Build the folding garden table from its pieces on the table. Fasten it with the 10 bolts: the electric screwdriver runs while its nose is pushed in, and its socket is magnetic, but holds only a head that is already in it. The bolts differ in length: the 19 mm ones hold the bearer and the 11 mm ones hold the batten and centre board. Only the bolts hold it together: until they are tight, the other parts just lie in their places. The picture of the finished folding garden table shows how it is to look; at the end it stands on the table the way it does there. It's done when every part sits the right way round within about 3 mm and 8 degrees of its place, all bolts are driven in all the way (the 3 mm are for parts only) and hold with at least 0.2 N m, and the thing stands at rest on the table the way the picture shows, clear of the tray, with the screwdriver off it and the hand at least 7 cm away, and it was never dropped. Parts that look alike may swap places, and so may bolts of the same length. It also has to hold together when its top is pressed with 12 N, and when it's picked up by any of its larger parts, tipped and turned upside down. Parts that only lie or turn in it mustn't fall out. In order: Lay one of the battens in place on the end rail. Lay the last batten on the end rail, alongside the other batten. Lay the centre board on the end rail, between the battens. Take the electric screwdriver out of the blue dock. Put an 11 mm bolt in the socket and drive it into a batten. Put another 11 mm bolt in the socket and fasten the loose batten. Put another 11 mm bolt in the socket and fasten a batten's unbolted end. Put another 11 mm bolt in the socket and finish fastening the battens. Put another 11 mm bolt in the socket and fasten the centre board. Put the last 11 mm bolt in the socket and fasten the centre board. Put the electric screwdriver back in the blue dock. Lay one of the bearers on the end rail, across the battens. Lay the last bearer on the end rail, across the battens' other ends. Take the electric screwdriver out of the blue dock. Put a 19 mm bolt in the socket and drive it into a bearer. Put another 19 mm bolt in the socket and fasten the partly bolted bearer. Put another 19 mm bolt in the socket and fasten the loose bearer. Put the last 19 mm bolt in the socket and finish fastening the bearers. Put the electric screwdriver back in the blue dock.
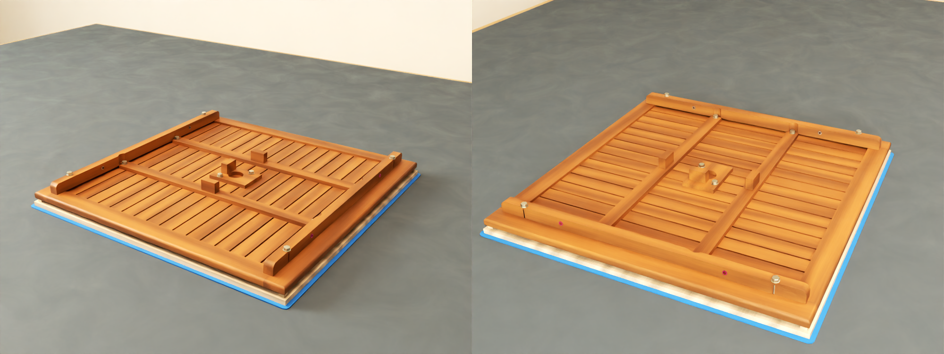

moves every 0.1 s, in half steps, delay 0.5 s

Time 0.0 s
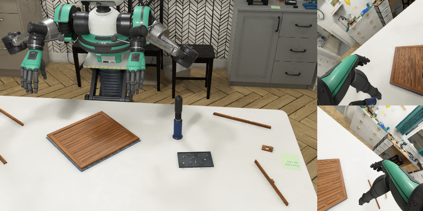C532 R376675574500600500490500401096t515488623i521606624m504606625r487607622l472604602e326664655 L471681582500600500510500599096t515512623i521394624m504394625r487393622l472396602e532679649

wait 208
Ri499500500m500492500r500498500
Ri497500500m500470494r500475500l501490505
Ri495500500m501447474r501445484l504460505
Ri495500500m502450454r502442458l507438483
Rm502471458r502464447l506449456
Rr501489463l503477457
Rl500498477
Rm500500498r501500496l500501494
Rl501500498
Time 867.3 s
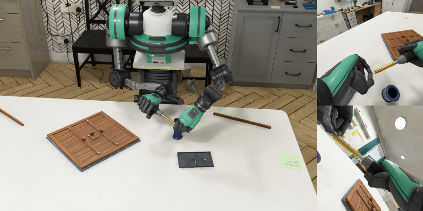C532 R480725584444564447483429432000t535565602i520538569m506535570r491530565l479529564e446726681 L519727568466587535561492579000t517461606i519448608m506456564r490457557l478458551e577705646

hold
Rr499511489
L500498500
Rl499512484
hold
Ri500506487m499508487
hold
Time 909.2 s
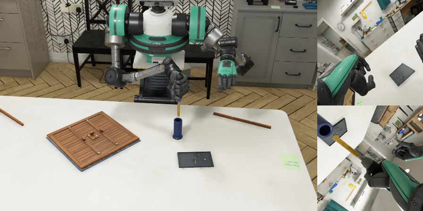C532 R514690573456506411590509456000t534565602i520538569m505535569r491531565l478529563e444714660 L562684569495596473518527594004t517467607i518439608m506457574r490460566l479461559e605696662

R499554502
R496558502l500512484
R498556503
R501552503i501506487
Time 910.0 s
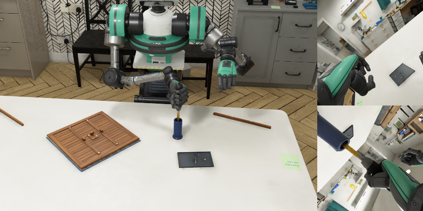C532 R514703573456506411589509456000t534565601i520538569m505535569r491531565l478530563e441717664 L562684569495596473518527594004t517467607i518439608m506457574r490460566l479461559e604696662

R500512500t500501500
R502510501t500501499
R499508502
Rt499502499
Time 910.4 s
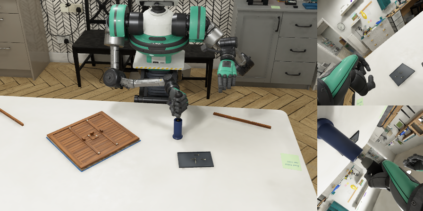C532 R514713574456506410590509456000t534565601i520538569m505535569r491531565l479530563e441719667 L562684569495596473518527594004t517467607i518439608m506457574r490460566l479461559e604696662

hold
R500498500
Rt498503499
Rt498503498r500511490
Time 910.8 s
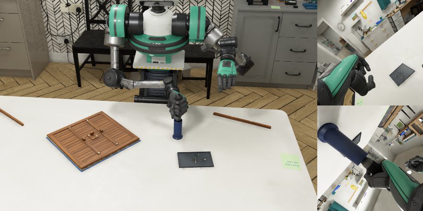C532 R514716573456506411590509456000t535564603i520538569m505535569r491531565l479530563e441719668 L562684569495596473518527594004t517467607i518439608m506457574r490460566l479461559e604696662

Rm499507488
hold
Rt498503498r499511490
hold
R502500501
R502502501m500508488l499511484
R499506502t498504498
R499506502
hold
R502502501t499501499
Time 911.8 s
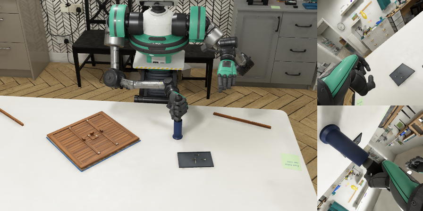C532 R514717573456506410590509456000t535565602i520538569m505535569r491531565l479530563e441719668 L562684569495596473518527594004t517467607i518439608m506457574r490460566l479461559e604696662

Rt500501499m501507488
Rr498511490
hold
hold
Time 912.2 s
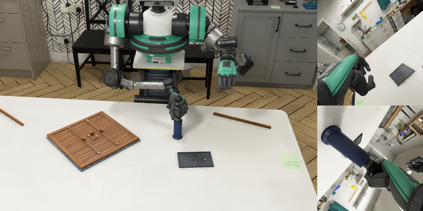C532 R514718573456506410590509456000t534565602i520538569m505535569r491531565l478529563e441719668 L562684569495596473518527594004t517467607i518439608m506457574r490460566l479461559e604696662

hold
Rt499502499r499511490
Rl500512485
R501502503499500502500t499500501i500502499m500502497r500505496l500505495
Rt499491509i500498517m500502504r500504499l500504495
Rt497470521i501513544m499513532r499504517l500502506
Rt486445521i502547555m499540550r497530549l498512530
Rt481438511i504567537m497559546r495562553l495545543
Rt487458501i500552509m499556522r497563534l491568528
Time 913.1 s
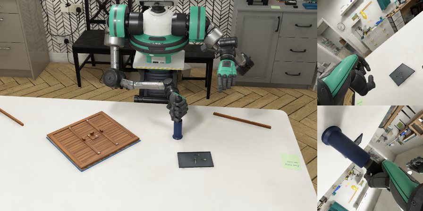C532 R514718573456506410590509457000t535564602i520537569m506535569r491530565l478530563e441719668 L562684569495596473518527594004t517467607i518439608m506457574r490460566l479461559e604696662

Rt492477496i499525496m502526504r500541507l496555508
Rt496491497m500515499r501515499l502530494
Rr501511498l502511495
hold
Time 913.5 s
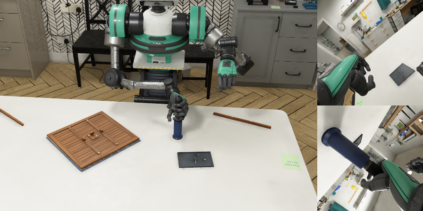C532 R514718574456506410590509457000t531534623i521551616m505548604r490535589l479532576e441719668 L562684569495596473518528594004t517467607i518439608m506457574r490460566l479461559e605696662

hold
hold
R501498503
R505498508
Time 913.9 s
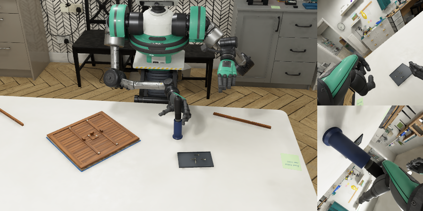C532 R514718574456506410590509456095t516490624i521601626m504600626r488598623l470599605e441719668 L562684569495596473518528594004t517467607i518439608m506457574r490460566l479461559e604696662

R510500518
R515500529
R522500540
R526498548
R530500557e511510516
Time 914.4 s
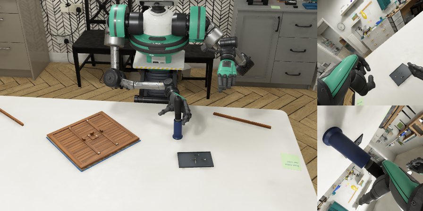C532 R514718574456506410590509456096t515488623i521601626m504606625r488606622l471604602e441719668 L562684569495596473518528594004t517467607i518439608m506457574r490460566l479461559e604696662

R531498566
R532500568
R531500566
R524500551
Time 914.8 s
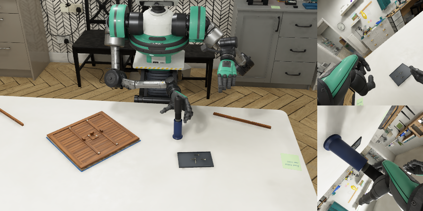C532 R517718579456506410590509457096t515488623i521601626m504606625r488606622l471604602e442721670 L562684569495596473518527594004t517467607i518439608m506457574r490460566l479461559e604696662

R518500535
R510500518
hold
hold
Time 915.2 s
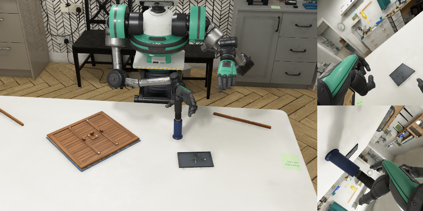C532 R523718591456506410590509457096t515488623i521601626m504606625r488606622l471604602e445723675 L562684569495596473518527594004t517467607i518439608m506457574r490460566l479461559e604696662

hold
hold
hold
hold
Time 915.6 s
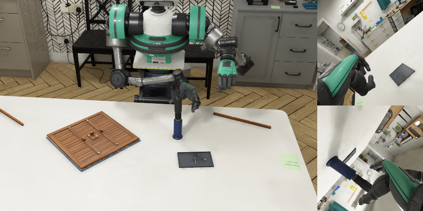C532 R527718599456506410590509457096t515488623i521601626m504606625r488606622l471604602e448725678 L562684569495596473518528594004t517467607i518439608m506457574r490460566l479461559e605696662

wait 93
Lt500501500i500499500
R494500506499498497500 L506498506501502498500t500505500i499495500
R485500512500492493500 L515496514504504498500
R470502521501486487500 L530494531509510497500e515494517
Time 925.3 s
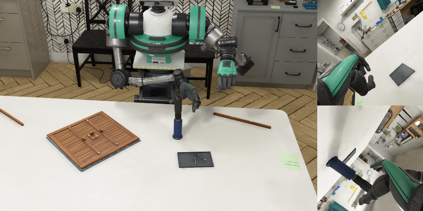C532 R527718599456506410590509456096t515488623i521604625m504606625r488606622l471604602e448725678 L562684569495596473518527594004t517467607i518439608m506457574r490460566l479461559e605696662

R452506531500480481500 L545492548514514497500
R438506534501476477500 L558498561518516495500
R427504531501476472500 L566506567518516495500
R421494518502484468500e387480531 L568520568518516495500
R416484505504492464500 L566534567516516494500
R414474490504498464500 L561550564515514495500
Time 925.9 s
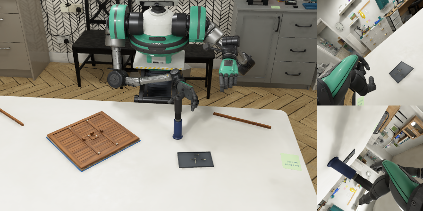C532 R524719601461508408592505461096t515488623i521604625m504606625r488606622l471604602e442725679 L565684572495597476521525595011t517472606i517434608m506457574r490460566l479461559e606695663

R413468480504504464500 L556560560512510496500
R415462466503514466500 L551570557509508497500
R418456454503520466500 L550578551507506497500
R419454448503524469500e484488499 L548584548507504497500
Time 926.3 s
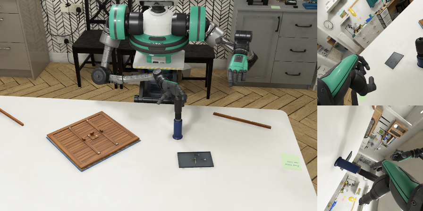C532 R511719607478515404596487476096t515488623i521604625m504606625r488606622l472604602e419723686 L578685585496599487532513594012t517472606i517434608m506457574r490460566l479461559e612694673

R420456446503526469500 L547586545507504497500
R420456446505526470500 L546588544
R420458446507526471500 L541590543504502498500
R421456449507528471500 L537592543503502499500
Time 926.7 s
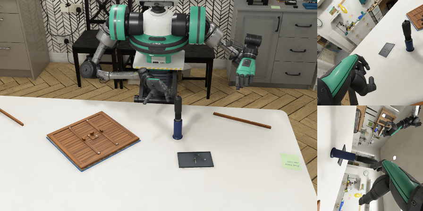C532 R494714603481523405590465473096t515488623i521604625m504606625r488606622l472604602e405718692 L589696598498600495540506592012t517472606i517434608m506457574r490460566l479461559e611702685

R424458451508528469500e502494478 L536590540503502499500
R425458454510526470500 L534590536
R426458457510526470500 L532588532
R424460463511524472500 L524582525501500498500
